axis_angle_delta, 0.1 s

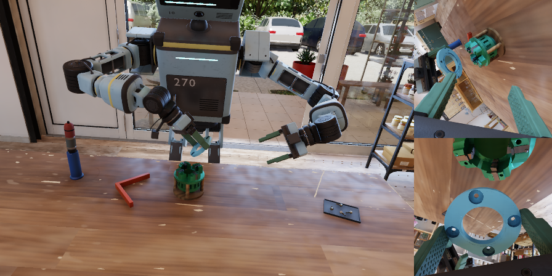R 456 37 181, -1 68 -73, -83 -41 -37, 93. L 470 266 180, -1 -89 -46, 65 35 -68, 69. Base. Camera 1282 64 609, -90 0 -44, -3 100 5

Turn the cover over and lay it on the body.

right position: 0.8 -1.0 -1.2; rotation: -0.93 -0.20 0.30 17.4; gripper: 8.3
left position: 1.5 5.1 -1.8; rotation: 0.73 -0.57 -0.38 14.7; gripper: 6.4
base: 0.0 0.0 0.0
